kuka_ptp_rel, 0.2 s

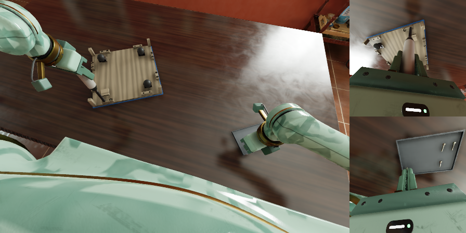R joints 51 49 -75 125 88 -108 -113, 345 -191 797, 1 1 -100, 63 -78 0, 3. L joints 42 97 -48 134 91 -73 66, 376 396 938, 32 0 -95, -1 100 0, 30. Torso joints 307. Base. Camera 137 18 1321, 42 13 -90, 29 -96 0

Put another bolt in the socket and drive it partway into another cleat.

R: PTP_REL {A1 -1.76, A2 0.54, A3 1.49, A4 3.42, A5 -5.99, A6 3.65, A7 -0.04}
R: GRIP(5.5)
L: PTP_REL {A1 1.83, A2 0.96, A3 3.87, A4 1.04, A5 6.29, A6 -4.44, A7 0.56}
L: GRIP(0.0)
